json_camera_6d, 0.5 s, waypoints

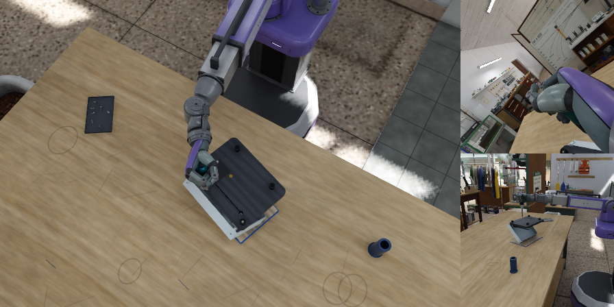R -29 80 998, 70 66 -28, -71 61 -35, 0, tips 36 65 102, 18 32 74, 6 29 74, -8 26 69, -20 27 70. Base. Camera 1300, -2 -39 -92
{"arm": {"position": [-0.029, 0.080, 0.998], "rotation": [0.060, -0.441, -0.896, -0.708, 0.613, -0.350], "gripper": 0.000, "thumb": [0.036, 0.065, 0.102], "index": [0.018, 0.032, 0.074], "middle": [0.006, 0.029, 0.074], "ring": [-0.008, 0.026, 0.069], "little": [-0.020, 0.027, 0.070]}, "base": [0.000, 0.000, 0.000]}

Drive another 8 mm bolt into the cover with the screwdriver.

{"arm": {"position": [-0.029, 0.081, 1.003], "rotation": [0.064, -0.436, -0.898, -0.708, 0.614, -0.349], "gripper": 0.000, "thumb": [0.034, 0.067, 0.101], "index": [0.019, 0.031, 0.073], "middle": [0.006, 0.029, 0.074], "ring": [-0.009, 0.029, 0.053], "little": [-0.018, 0.026, 0.049]}, "base": [0.000, 0.000, 0.000]}
